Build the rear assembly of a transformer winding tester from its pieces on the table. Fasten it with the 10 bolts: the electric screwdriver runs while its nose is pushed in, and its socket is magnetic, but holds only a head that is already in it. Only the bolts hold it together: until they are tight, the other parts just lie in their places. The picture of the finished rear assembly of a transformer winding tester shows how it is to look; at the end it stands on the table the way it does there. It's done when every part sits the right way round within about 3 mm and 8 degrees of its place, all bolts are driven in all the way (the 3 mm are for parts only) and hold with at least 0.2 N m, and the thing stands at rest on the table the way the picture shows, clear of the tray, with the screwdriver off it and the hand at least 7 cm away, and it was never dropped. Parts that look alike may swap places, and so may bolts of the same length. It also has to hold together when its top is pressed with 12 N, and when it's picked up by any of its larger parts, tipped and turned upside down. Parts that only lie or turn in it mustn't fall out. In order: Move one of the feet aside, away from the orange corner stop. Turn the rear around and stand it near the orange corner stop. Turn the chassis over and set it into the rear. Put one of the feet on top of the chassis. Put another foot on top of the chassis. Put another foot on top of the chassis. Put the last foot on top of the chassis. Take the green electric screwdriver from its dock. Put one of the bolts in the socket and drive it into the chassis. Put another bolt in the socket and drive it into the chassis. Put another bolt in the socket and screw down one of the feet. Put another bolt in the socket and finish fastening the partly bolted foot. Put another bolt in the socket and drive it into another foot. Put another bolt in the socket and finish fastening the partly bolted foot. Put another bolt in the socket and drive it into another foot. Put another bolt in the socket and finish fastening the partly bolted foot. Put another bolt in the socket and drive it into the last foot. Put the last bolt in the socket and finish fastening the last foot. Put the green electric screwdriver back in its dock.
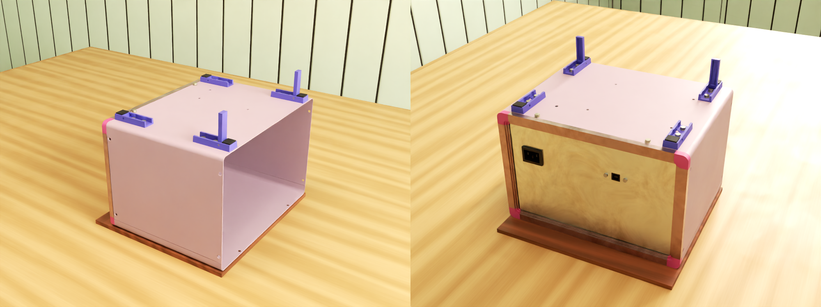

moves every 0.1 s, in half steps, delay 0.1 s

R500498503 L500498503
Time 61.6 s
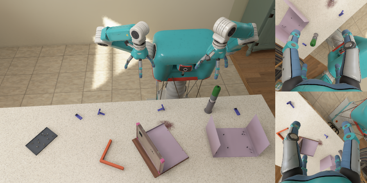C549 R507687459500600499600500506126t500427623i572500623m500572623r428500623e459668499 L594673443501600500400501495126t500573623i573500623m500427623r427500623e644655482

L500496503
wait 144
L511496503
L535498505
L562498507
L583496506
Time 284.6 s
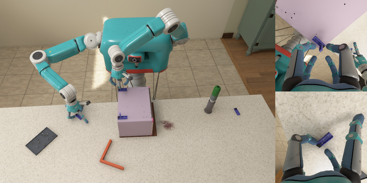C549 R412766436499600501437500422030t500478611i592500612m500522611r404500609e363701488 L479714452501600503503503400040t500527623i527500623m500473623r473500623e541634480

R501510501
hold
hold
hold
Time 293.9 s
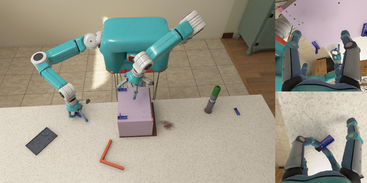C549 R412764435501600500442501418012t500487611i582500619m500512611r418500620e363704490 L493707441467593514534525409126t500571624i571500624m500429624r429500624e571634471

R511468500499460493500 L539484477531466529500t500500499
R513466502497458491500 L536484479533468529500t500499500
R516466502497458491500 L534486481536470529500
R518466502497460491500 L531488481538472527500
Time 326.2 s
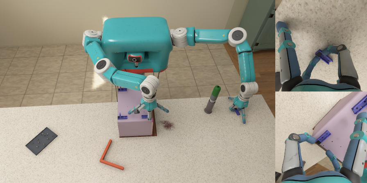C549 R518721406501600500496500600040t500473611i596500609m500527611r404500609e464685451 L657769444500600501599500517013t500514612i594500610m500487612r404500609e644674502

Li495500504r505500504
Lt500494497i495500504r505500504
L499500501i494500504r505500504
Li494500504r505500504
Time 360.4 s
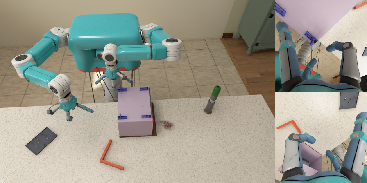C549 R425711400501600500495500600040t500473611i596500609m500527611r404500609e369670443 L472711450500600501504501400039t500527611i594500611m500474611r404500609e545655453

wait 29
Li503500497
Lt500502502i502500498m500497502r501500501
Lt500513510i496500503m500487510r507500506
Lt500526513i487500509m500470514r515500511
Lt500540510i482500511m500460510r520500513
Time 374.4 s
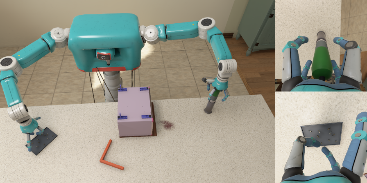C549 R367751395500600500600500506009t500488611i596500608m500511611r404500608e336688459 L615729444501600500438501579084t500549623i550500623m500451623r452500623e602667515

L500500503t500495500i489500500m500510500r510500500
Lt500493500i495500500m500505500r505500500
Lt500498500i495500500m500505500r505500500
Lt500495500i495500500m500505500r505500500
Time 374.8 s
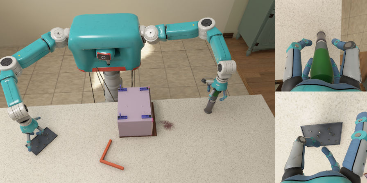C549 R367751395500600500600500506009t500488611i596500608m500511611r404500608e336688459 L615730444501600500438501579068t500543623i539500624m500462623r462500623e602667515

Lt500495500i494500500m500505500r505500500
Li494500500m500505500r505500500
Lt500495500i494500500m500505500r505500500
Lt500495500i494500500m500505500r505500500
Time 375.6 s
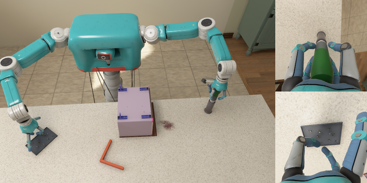C549 R367751395500600500600500506009t500488611i596500608m500511611r404500608e336688459 L615730444501600499438501579046t500532623i527500624m500473623r473500623e602667515

Lt500495500i494500500m500505500r505500500
Lt500495500i496500500m500505500r505500500
Lt500495500i499500499m500505500r501500500
Lt500495500m500506500
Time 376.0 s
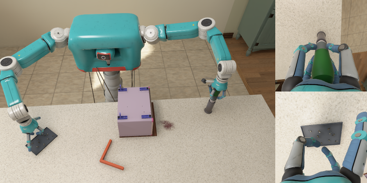C549 R367751395500600500600500506009t500488611i596500608m500511611r404500608e336688459 L615729444501600499438501579035t500527623i524500624m500478623r476500624e602667515

Lt500498499i495500498m500502499r504500498
Lt500487494i478500490m500519490r521500490
Lt500476487i464500478m500532478r534500479
Lt500471482i459500469m500538470r540500470
hold
Lt500472483i460500470r539500471
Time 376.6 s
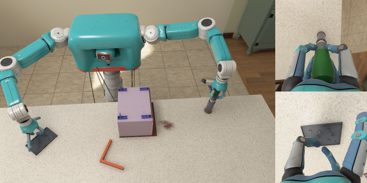C549 R367751395500600500600500506009t500488611i596500608m500511611r404500608e336688459 L615730444500600500438501579030t500524622i522500623m500481622r478500623e602667515

Lm500537472
hold
hold
hold
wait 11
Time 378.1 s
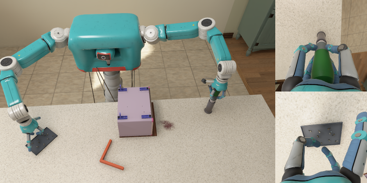C549 R367751395500600500600500506009t500488611i596500608m500511611r404500608e336688459 L615730444500600499438501579030t500524622i522500623m500481622r478500623e602667515

hold
Lr539500472
hold
hold
hold
hold
hold
hold
hold
Li460500471
hold
Lm500537471
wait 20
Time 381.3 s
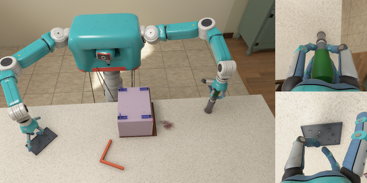C549 R367751395500600500600500506009t500488611i596500608m500511611r404500608e336688459 L615730444500600499438501579030t500524622i522500623m500481622r478500623e602667515

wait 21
R499496501500496500500
R501498501500482500500
R503504500500468500500
R503510497499458499500
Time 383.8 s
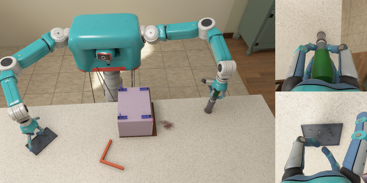C549 R367751394500600500599500515009t500488611i596500608m500511611r404500608e336688459 L615730444500600499438501579030t500524622i522500623m500481622r478500623e602667515

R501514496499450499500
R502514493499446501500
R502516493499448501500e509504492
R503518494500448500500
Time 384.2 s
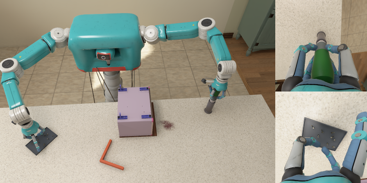C549 R367755393500600499587500550009t500488611i596500608m500511611r404500608e338690458 L615730444500600499438501579030t500524622i522500623m500481622r478500623e602667515

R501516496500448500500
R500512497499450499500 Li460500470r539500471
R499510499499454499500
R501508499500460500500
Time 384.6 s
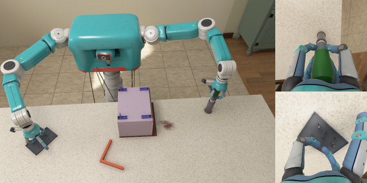C549 R367759392501600499562500578009t500488611i596500608m500511611r404500608e339692457 L615730444500600499438501579030t500524622i522500623m500481622r478500623e602668515

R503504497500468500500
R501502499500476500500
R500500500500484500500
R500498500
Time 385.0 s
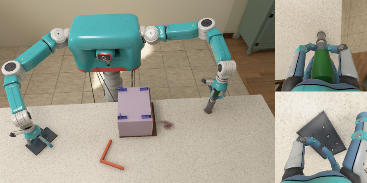C549 R368761391501600500543500590009t500488611i596500608m500511611r404500608e340693457 L615730444500600499438501579030t500524622i522500623m500481622r478500623e602668515

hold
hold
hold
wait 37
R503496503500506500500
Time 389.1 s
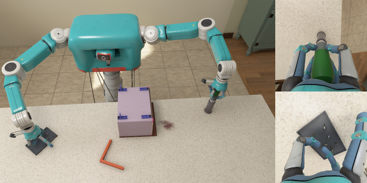C549 R368761391501600500542500591009t500488611i596500608m500511611r404500608e340693457 L615730444500600499438501579030t500524622i522500623m500481622r478500623e602668515

R507496507499518501500
R510496513499530501500
R512496519500538500500
R515494519500538500500e491492506
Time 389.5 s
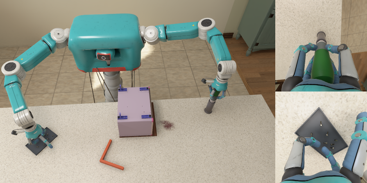C549 R369761393500600499556501583009t500488611i596500608m500511611r404500608e340693457 L615730444500600499438501579030t500524622i522500623m500481622r478500623e602668515

R512494516500534500500 Le500494500
R510494510500528500500
R507496507500522500500
R503500506500512500500
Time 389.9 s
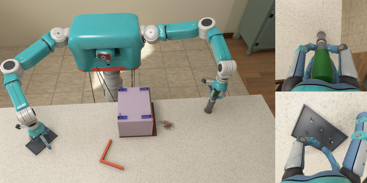C549 R372760395500600499574501567009t500488611i596500608m500511611r404500608e339691458 L615730444500600499438501579030t500524622i522500623m500481622r478500623e602667515

hold
R500496503500502500500
hold
hold
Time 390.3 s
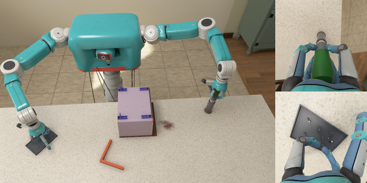C549 R372760396500600499577501564009t500488611i596500608m500511611r404500608e338692458 L615730444500600499438501579030t500524622i522500623m500481622r478500623e602667515

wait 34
R500502500500498500500
R499510501499496499500
R497518503499494499500
R497520503
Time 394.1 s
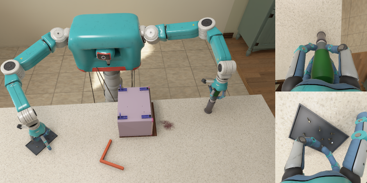C549 R372762396501600499576500566009t500488611i596500608m500511611r404500608e338692458 L615730444500600499438501579030t500524622i522500623m500481622r478500623e602667515

R499520501500496500500
R500516500
R500512500
R500508503
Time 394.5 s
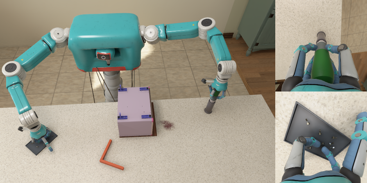C549 R372767396501600499574500567009t500488611i596500608m500511611r404500608e339695458 L615730444500600499438501579030t500524622i522500623m500481622r478500623e602667515

hold
R500498503
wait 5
R500500503
R500502503t500505500m500495500
hold
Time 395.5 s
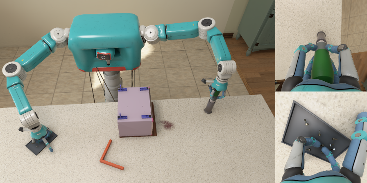C549 R372768396501600499574501567009t500489611i596500608m500511611r404500608e339696458 L615730444500600499438501579030t500524622i522500623m500481622r478500623e602667515

R499502501
Rt500504501m500496501
R500502503t500500501m500500501
R500504503t500502499i499500501m500497498r501500501
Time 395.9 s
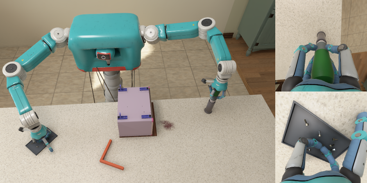C549 R372768396501600498574501567000t500494611i596500608m500506610r404500608e339696458 L615730444500600499438501579030t500524622i522500623m500481622r478500623e602667515

Rt500502497i498500502m500496496r503500502
Rt500503498i497500503m500495497r504500503
R500502503i496500504r504500503
Rt500504498i495500504m500494497
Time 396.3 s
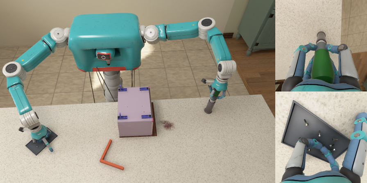C549 R372769396501600498574501567000t500494610i595500609m500506610r406500610e339696458 L615730444500600499438501579030t500524622i522500623m500481622r478500623e602667515

Ri495500504m500493496r503500503
Rt500505497i495500504m500492495r504500503
Ri495500504r505500504
Rt500506496m500491494r506500504e500538508
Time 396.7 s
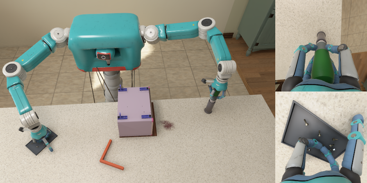C549 R372769396501600498574501567000t500495610i591500613m500506610r410500613e339696458 L615730444500600499438501579030t500524622i522500623m500481622r478500623e602667515

Ri495500504r506500504
hold
Ri495500504r506500504
hold
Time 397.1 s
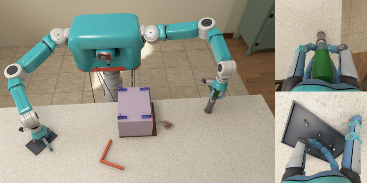C549 R372769396500600499574501567000t500495610i590500614m500506610r412500615e339700459 L615730444500600499438501579030t500524622i522500623m500481622r478500623e602667515

hold
hold
hold
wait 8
R499494501500504497500 L501482501
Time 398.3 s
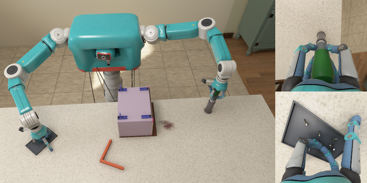C549 R372768396500600499574501567000t500495610i589500615m500506610r412500615e339700459 L615730444500600499438501579030t500524622i522500623m500481622r478500623e602667515

R499480501500510494500 L501456501
R501464501502522490500r506500503 L501424501
R507452502503536483500r506500503 L497400500
R514452506506546480500r506500503 L494390500499502501500
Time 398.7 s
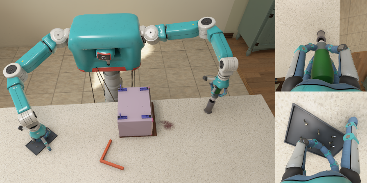C549 R372765396504600499579497561000t500495610i584500618m500506611r417500618e338699460 L615722444501600499438501579030t500524622i522500623m500481622r478500623e602665515

R520460509507548479500r505500503 L494388500497502506500
R527464508507548479500r504500502 L484396498497504508500
R532466508510548479500 L459410498496506513500
R538468508513548479500m500491493 L435424499493506515500
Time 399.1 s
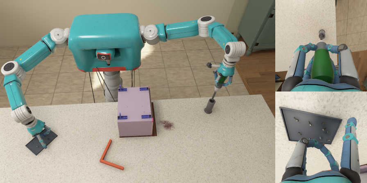C549 R377757397519598500594482530000t500495610i584500618m500506611r423500621e335698462 L613700443497600498440500580030t500524622i522500623m500481622r478500623e601663513

R541470511516548479500 L417438500494506514500
R548472512516546479500e497498500 L407448501496506513500
R554474512517546480500 L398458498496506513500e496490496
R556476512520544481500 L398466496494504511500
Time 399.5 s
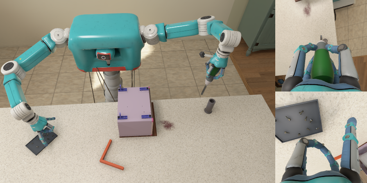C549 R386751399534594501594466493000t500495610i584500618m500506611r425500622e335698462 L596687443486599494443497582030t500524622i522500623m500481622r478500623e600661512

R556480512522544479500 L398470496494504511500
R556484512524544479500t500505496 L398476493494504511500
R559482512526542481500 L398480490496504510500
R558484514526542481500 L397484491496504510500
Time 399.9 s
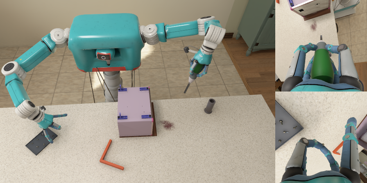C549 R399747401548588502580458457000t500495610i584500618m500506611r425500622e336699462 L574682441479597490446497584030t500524622i522500623m500481622r478500623e599660510

R556486515527542479500 L398484490496504510500
R554488515530540479500 L401484490496504510500e486498460
R552488514531538481500 L403488491496504510500
R549490514531536481500 L401492493494502508500
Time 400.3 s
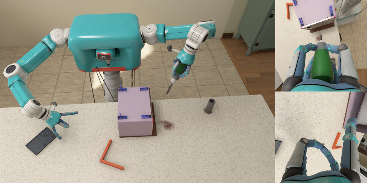C549 R412744404561579503556460427000t500495610i584500618m500505611r425500622e337703461 L552679438472595488449496586030t500524622i521500623m500481622r478500623e597660501

R548488515534536481500 L397498491494504508500
R542490515536534479500 L397500488494504508500
R535492510534532481500e504510501 L398498484496504510500
R527492508531528484500 L398498487496502510500
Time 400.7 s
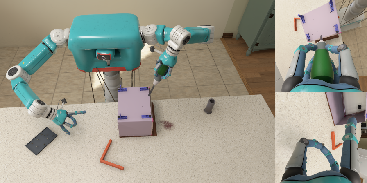C549 R423742407572569504528475407000t500495610i584500618m500505611r425500622e338707461 L530680435466593485452496587030t500524622i521500623m500481622r478500623e593661490

R523490506529522486500 L398504490494502508500
R517492506524518488500 L398514490494504508500
R511492503517514492500 L401518484494504508500
R507494504511508495500 L406520483494504508500e453508448
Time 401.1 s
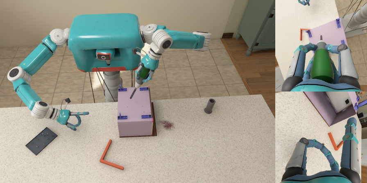C549 R428741407580560504509494401000t500495610i584500618m500505611r425500622e339708462 L508682432460590483454496589029t500524622i521500623m500481622r478500623e584662476

L404520484496504510500
L405522486494504511500
R499492501500500500500 L407528484493502510500
L411536486493502510500
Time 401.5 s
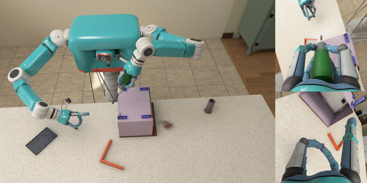C549 R429741408582558504506499400000t500495610i584500618m500505611r425500622e339710462 L487688428454587481457496590029t500523622i521500623m500481622r478500623e573665465

L411542486491504511500
L415550487491504511500
L425556486491504511500
L441556485494504511500
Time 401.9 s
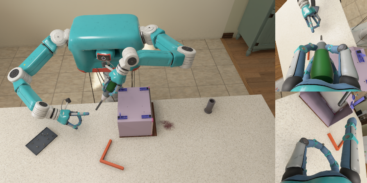C549 R429740408582558505506500400000t500495610i584500619m500505611r425500622e339709462 L467698424447582478459498591029t500523622i521500623m500481622r478500623e562671456

L461552482493504510500e482538487
Re501496501 L475538480
L478516480497500503500
L482496484
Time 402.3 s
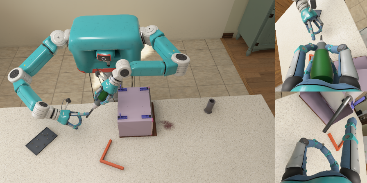C549 R429741408581558505506500400000t500495610i584500619m500505611r425500622e339709462 L457710420442578476462500592029t500523622i521500623m500481622r478500622e556678452

hold
L499492499
Lt500473484
R500496503
